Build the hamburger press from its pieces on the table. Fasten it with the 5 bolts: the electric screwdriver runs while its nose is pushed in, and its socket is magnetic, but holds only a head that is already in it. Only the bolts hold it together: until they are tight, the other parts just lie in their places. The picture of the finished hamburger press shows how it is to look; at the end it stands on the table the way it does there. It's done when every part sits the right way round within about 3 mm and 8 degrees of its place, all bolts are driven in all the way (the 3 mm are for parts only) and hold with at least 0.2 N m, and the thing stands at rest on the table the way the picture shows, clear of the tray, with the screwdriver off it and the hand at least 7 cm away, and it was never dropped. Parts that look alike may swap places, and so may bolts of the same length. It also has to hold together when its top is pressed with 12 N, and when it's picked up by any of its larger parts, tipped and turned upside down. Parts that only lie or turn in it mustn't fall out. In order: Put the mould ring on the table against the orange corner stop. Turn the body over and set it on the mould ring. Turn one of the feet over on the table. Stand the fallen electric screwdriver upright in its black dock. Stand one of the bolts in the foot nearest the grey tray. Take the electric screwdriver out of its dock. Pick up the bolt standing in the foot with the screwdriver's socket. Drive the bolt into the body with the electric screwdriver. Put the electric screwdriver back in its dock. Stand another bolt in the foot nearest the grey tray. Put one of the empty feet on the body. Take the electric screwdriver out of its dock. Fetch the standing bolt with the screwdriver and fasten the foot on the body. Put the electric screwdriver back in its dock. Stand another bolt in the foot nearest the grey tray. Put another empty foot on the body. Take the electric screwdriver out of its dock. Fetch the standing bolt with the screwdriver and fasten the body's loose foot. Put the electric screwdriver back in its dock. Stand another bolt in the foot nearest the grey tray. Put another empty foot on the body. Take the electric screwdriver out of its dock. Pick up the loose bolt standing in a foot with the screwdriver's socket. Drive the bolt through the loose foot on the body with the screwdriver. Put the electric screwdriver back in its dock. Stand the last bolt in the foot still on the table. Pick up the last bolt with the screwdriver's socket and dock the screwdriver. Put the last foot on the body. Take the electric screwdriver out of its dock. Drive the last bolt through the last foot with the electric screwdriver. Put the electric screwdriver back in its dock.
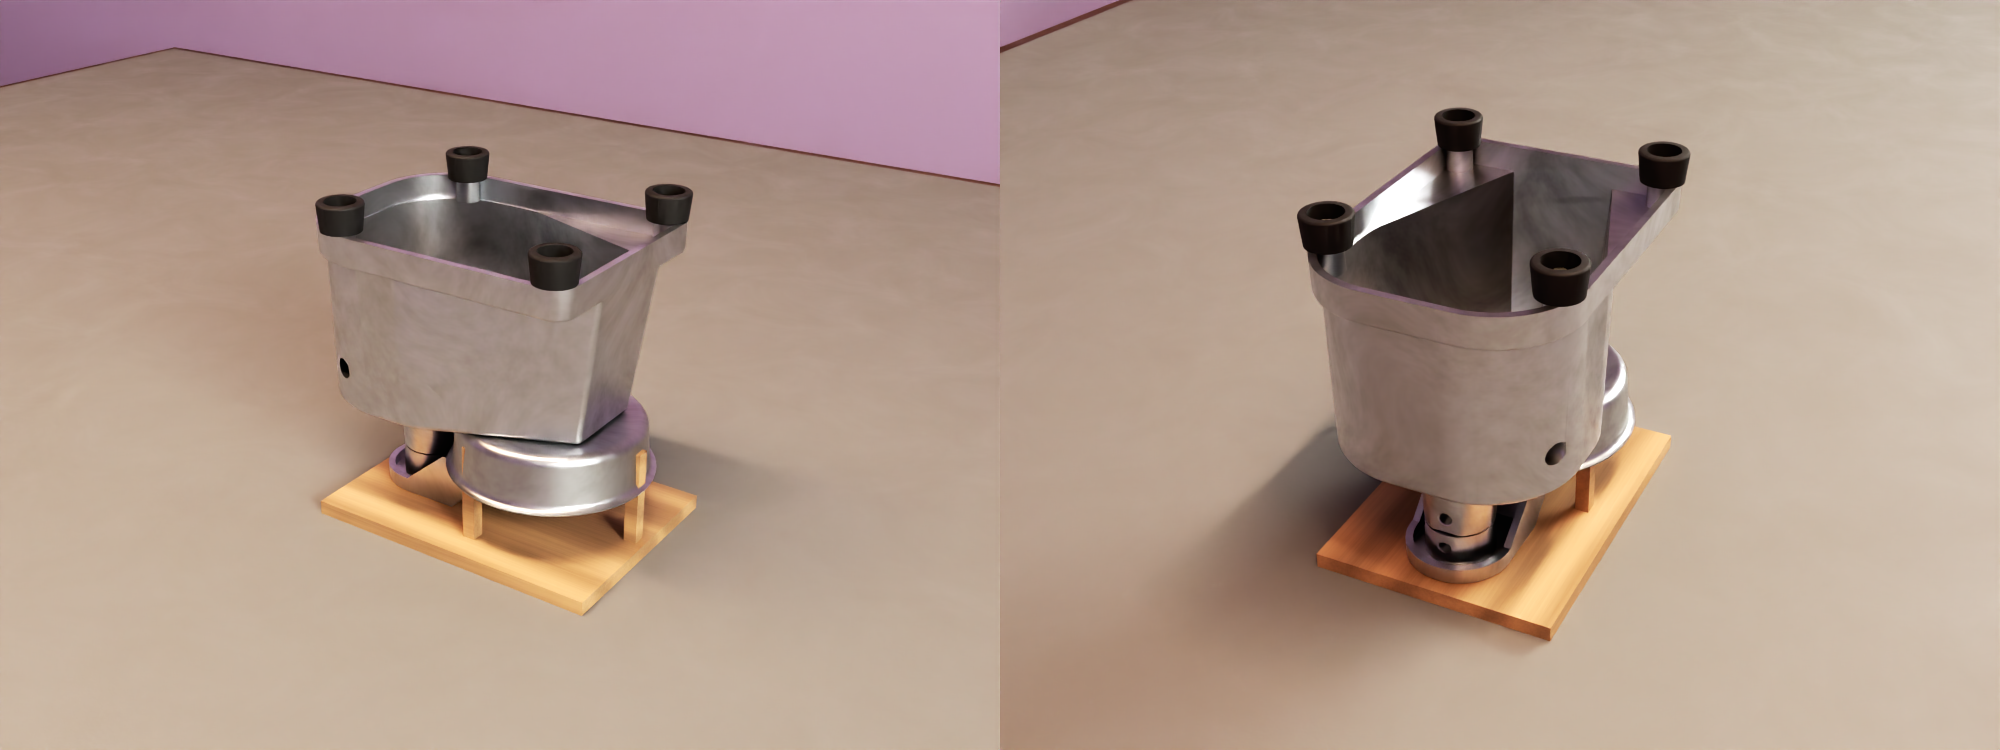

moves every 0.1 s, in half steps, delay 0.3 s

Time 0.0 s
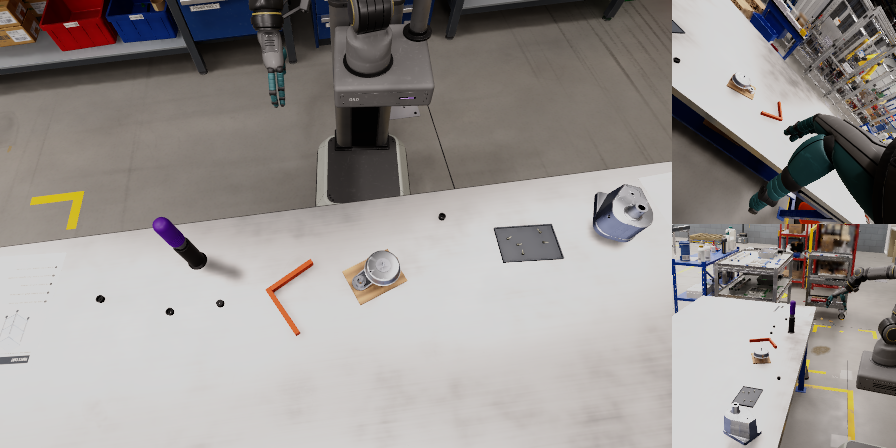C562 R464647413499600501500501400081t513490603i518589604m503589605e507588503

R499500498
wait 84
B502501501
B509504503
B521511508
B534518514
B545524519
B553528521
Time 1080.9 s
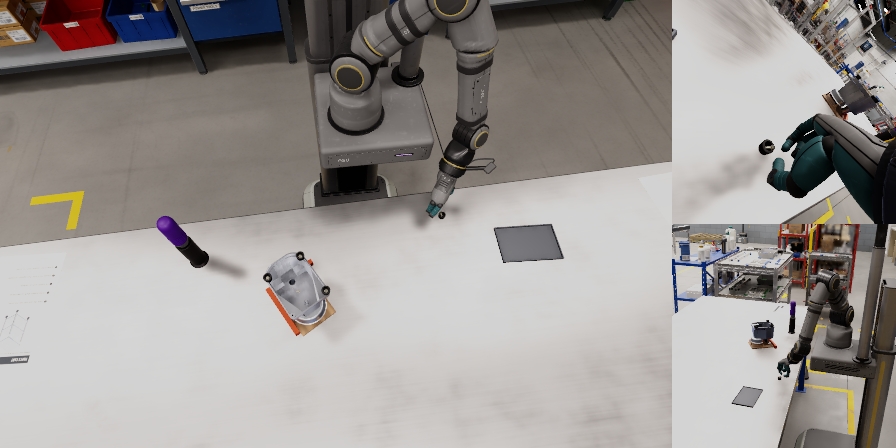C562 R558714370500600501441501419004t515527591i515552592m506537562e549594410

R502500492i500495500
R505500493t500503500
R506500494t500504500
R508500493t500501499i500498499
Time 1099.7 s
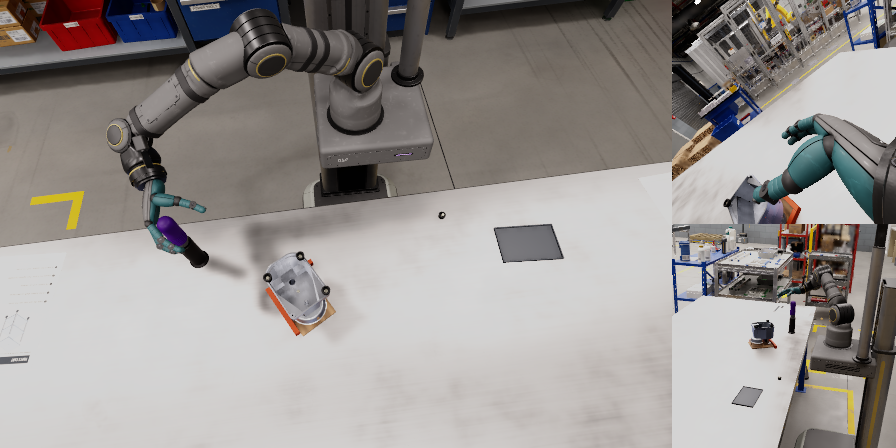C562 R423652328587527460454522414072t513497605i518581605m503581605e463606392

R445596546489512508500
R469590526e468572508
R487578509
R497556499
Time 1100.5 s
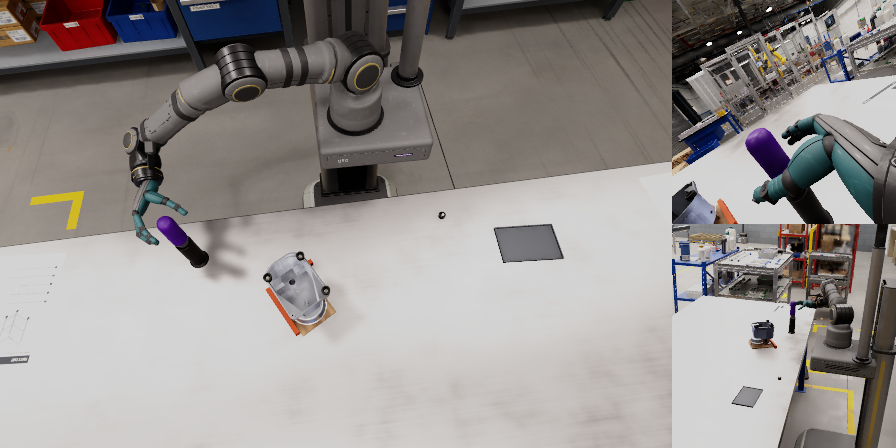C562 R402676341577528443440501420072t513497605i518581605m503581605e449626398

hold
hold
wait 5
R502500499
R507502496
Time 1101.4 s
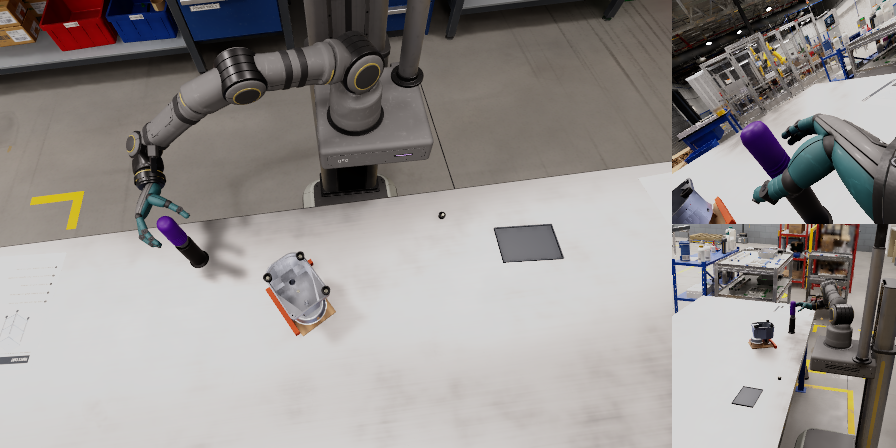C562 R402677341577528443440501420072t513497605i518581605m503581605e449627398

R514508492499500503500
R524514485500500504500
R530520479501500506500
R535522477501500506500
R537522476
R535514477
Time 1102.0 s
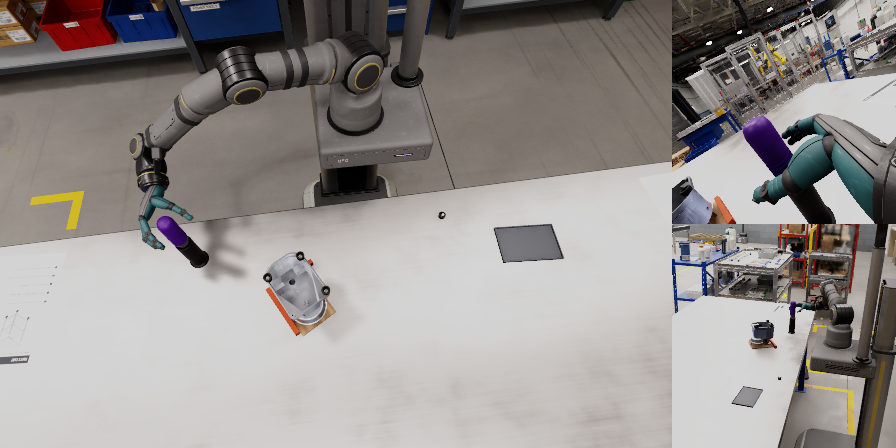C562 R404679340577529443440500420072t513497605i518581605m503581605e449626398

R533508477t500503500i500496500m500497500
R526502481t500505500i500495500m500495500
R521500484i500495500
R513498491t500501500i500499500m500499500
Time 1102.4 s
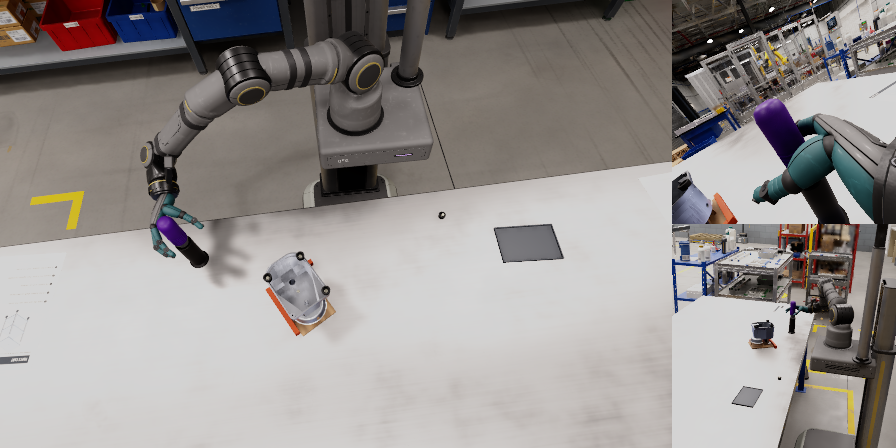C562 R410682336576531443440499420071t513497605i518581605m503581605e452624395

Rt500511500i500492500m500496499
Rt501522499i499485500m500493499
Rt501526497i499483499m500491499
Rt500493500i500506500m500502501
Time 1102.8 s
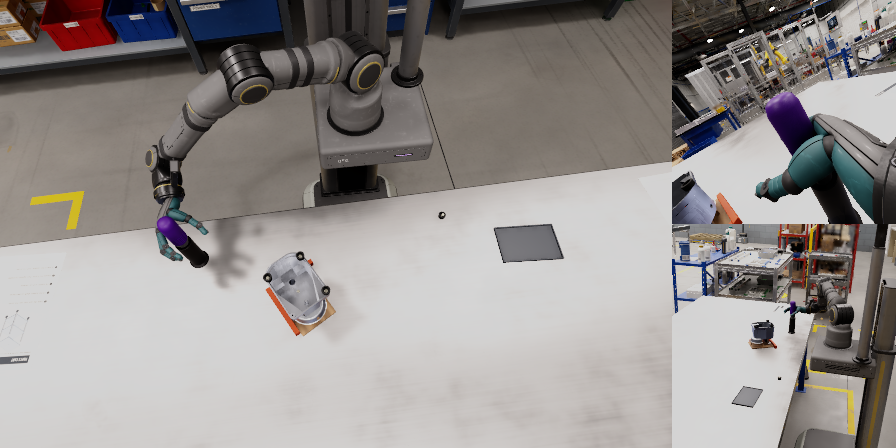C562 R413682334576531443440499420063t513502605i518576605m504577605e453622393

Ri500514500m500505501
Rt499498501i501502501m500497501
Rt500504500i500502500m500495500
Rt500503500i500502500
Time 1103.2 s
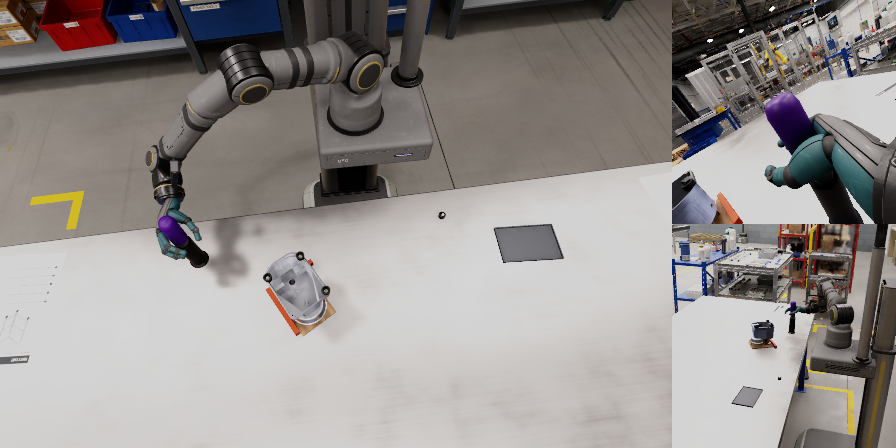C562 R413682334576531443440499420041t513516605i517568606m504572605e453622393

Rt500503499m500494499
Rt500505499
Rt500504500i500502500m500495500
Rt500504500i500502500m500495501
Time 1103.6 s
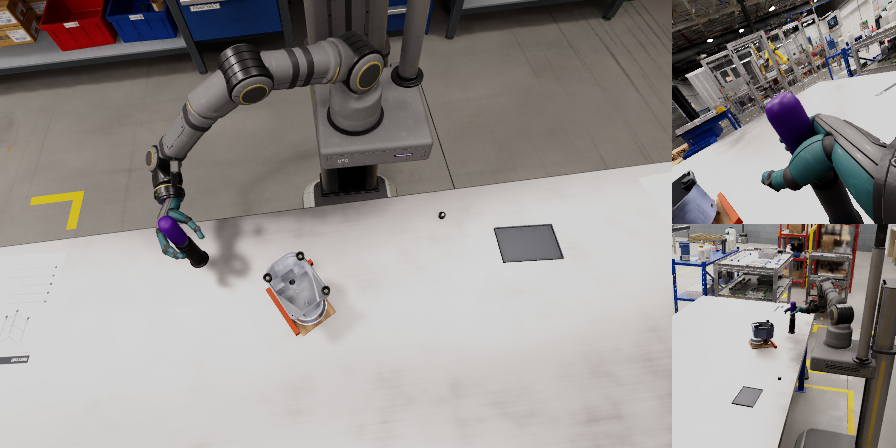C562 R413682334576531443440499420045t513514605i518574606m504569605e453622393

Rt500503500m500496500
Rt500504500i500502500m500495500
Rt500504500m500494500
Ri500502500
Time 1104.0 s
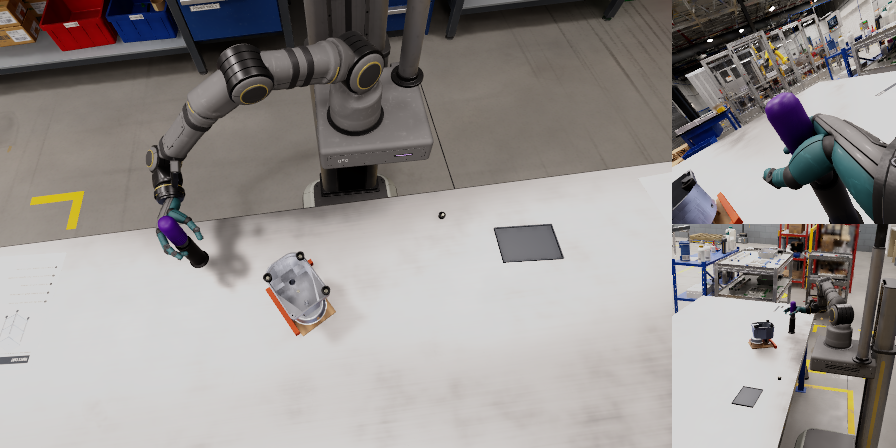C562 R413682334576531443440499420039t513518605i518577606m504562606e453622393

Rt500504500m500495500
Rt500504500i500502500m500494500
Rm500494500
Rt499503500i500502500m500494500
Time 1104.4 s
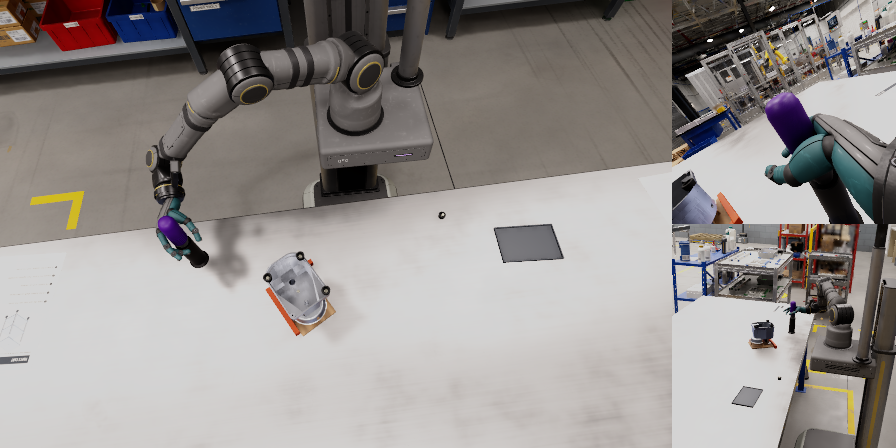C562 R413682334576531443440499420033t513522605i518579606m504556606e453622393

Rt499504500m500494500
Ri500502500m500494500
Rt500504500m500499500
Rt500504500i500502500
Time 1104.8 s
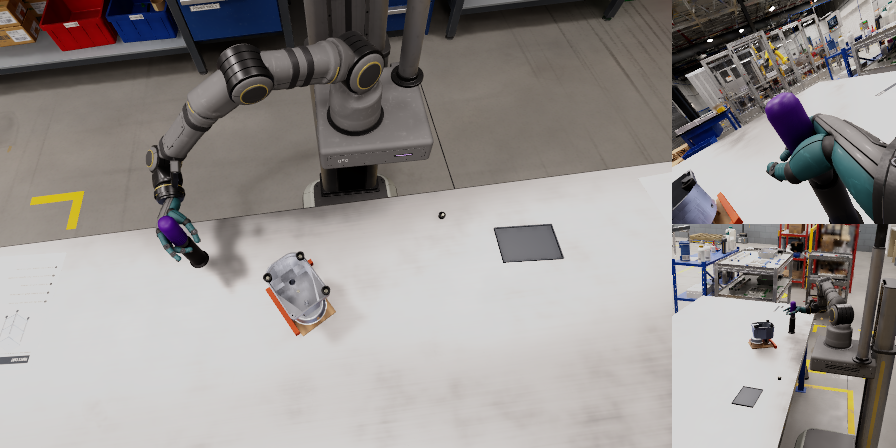C562 R413682334576531443440499420026t513526605i518581606m504549606e453622393

Rt500504500
Rt500504500
Rt500505500i500501500
Rm500499500
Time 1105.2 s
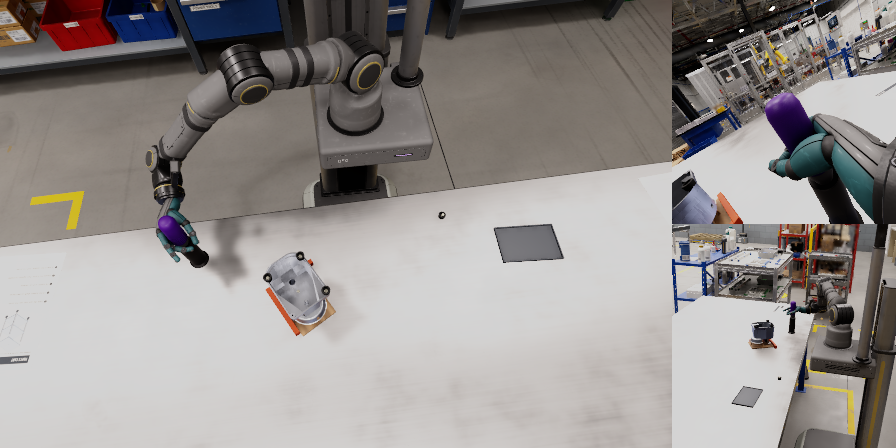C562 R413682334576531443440499420022t513531605i518584606m504548606e453622393

Rt500503499i500498501m500497499
Rt501506497i500494501m500496498
Rt501508496i500492502m500495498
hold
Rm500497499
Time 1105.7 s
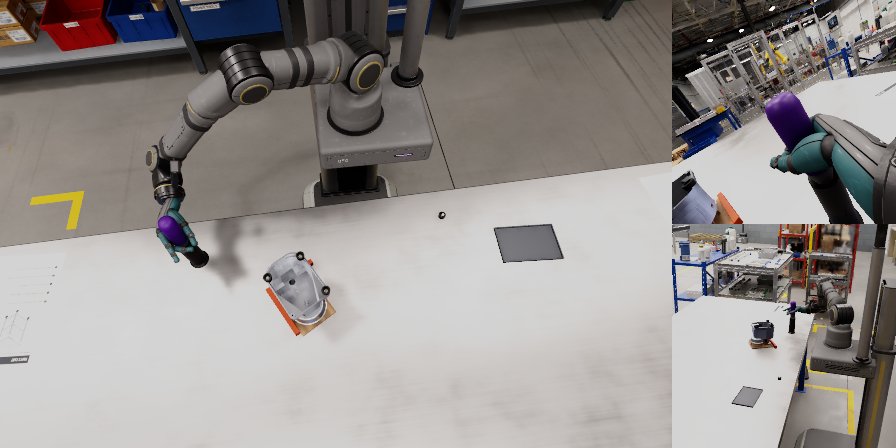C562 R413682334576531443440499420019t513535605i518585606m504547606e453622393

Rt499502499m500497499
Ri500499500
Rt499501500
hold
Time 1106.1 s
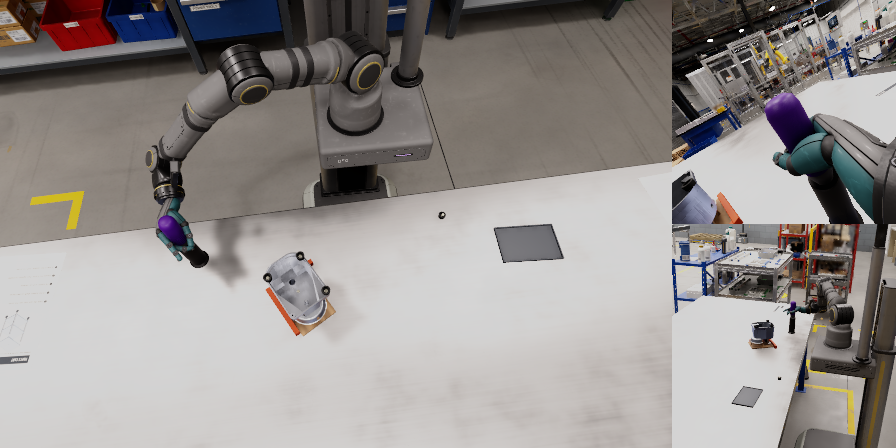C562 R413682334576531443440499420008t514540602i518578607m503544604e453622393

Ri500502499m500499499
Rt500503499
Ri500503499m500499500
Rt500504498i500502499
Rt500507497i500499499m500498499
Rm500497498
Rt500505498
hold
hold
Rt499504499m501498500
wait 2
Ri500502499
Rm500498499
Rt499504498
Rt500502500i500501500m500499500
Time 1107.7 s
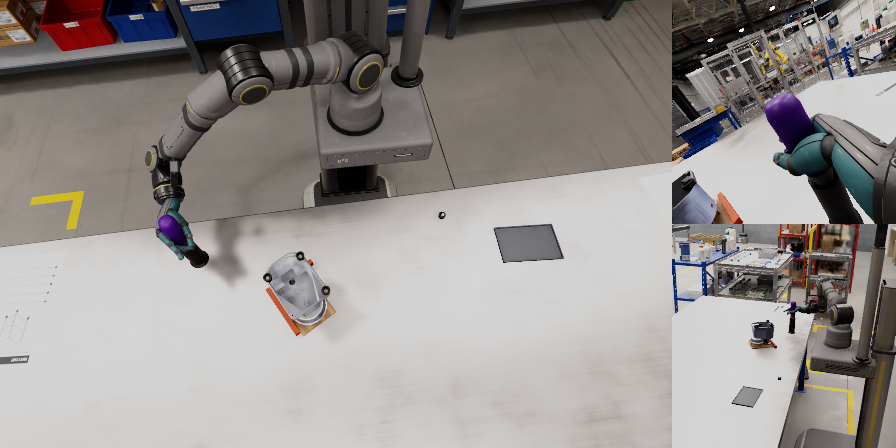C562 R413682334576531443440499420006t513541602i518575608m504543604e453622393

Rt500499500m500501500
hold
Rt500498500i500501500m500502500
Rt500497500m500503500
Rt499494501m500506500
Rt499478501i500506498m500518500
Rt499470502i500510497m500524501
Rt500472501i500513496
R502500499i500513495m500515500
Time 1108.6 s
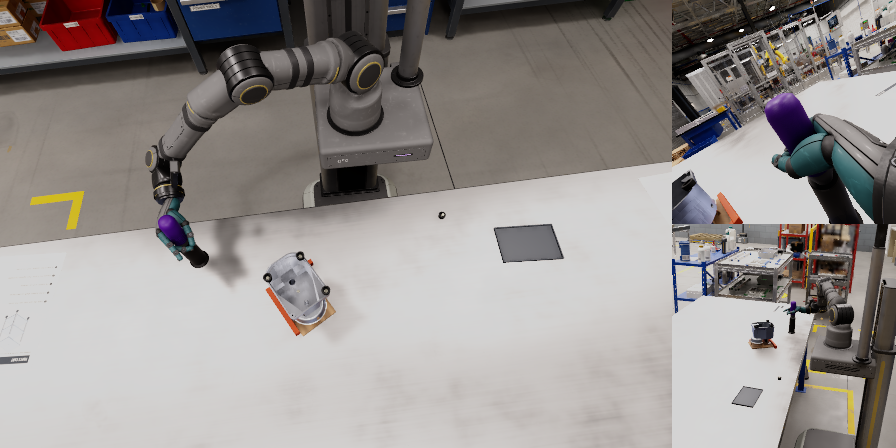C562 R413682334576531443440499420013t513537603i518577607m504547605e453622393

Rt500491500i500512496
hold
Ri500501500
Ri500496502
